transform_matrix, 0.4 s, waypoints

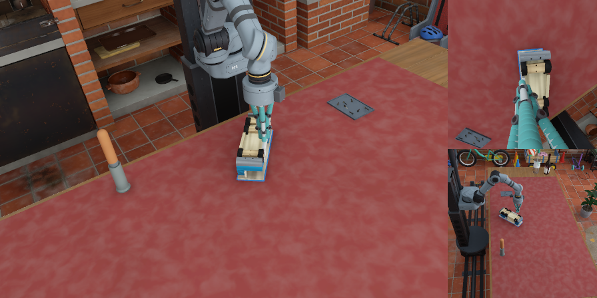R 552 -143 119, 2 -2 -100, -2 -100 2, 6. Base. Camera 1435 -639 906, -72 29 -63, 46 88 -13
matrix: 0.999 -0.022 0.024 0.552 -0.021 -1.000 -0.023 -0.143 0.024 0.022 -0.999 0.119; gripper: 0.006
base: 0.000 0.000 0.000

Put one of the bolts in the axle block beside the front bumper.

matrix: 0.984 -0.174 0.036 0.560 -0.173 -0.984 -0.034 -0.203 0.042 0.027 -0.999 0.105; gripper: 0.000
